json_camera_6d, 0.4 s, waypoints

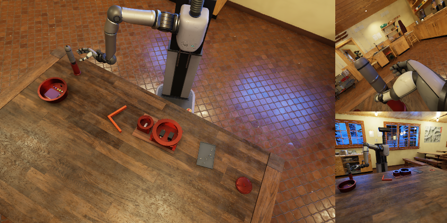R -555 -354 1343, -93 34 -16, -37 -81 46, 70, tips 13 -2 104, 17 80 106, 3 80 105, -11 81 102. Base. Camera 1168, 10 -51 -85
{"arm": {"position": [-0.555, -0.354, 1.343], "rotation": [-0.028, -0.488, -0.872, -0.371, -0.805, 0.463], "gripper": 0.070, "thumb": [0.013, -0.002, 0.104], "index": [0.017, 0.080, 0.106], "middle": [0.003, 0.080, 0.105], "ring": [-0.011, 0.081, 0.102]}, "base": [0.000, 0.000, 0.000]}

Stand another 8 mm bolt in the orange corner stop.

{"arm": {"position": [-0.556, -0.354, 1.344], "rotation": [-0.028, -0.488, -0.872, -0.371, -0.805, 0.462], "gripper": 0.070, "thumb": [0.013, -0.002, 0.104], "index": [0.017, 0.081, 0.106], "middle": [0.003, 0.080, 0.105], "ring": [-0.011, 0.081, 0.102]}, "base": [0.003, 0.008, 0.000]}
